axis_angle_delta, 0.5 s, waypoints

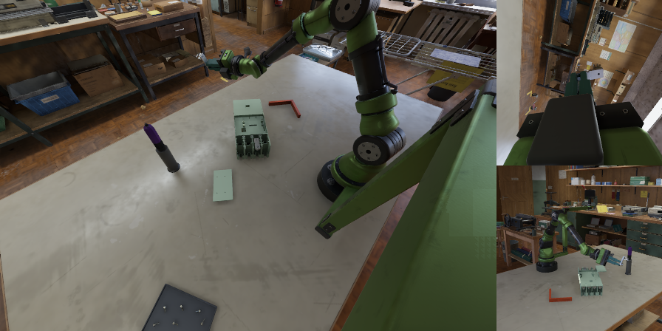R 659 38 222, 95 24 -18, 5 45 89, 7. Camera 31 449 536, 41 -41 -81, -71 -71 0

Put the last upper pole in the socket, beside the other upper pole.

position: -4.9 2.9 -1.8; rotation: 0.52 0.74 -0.42 32.2; gripper: 0.0
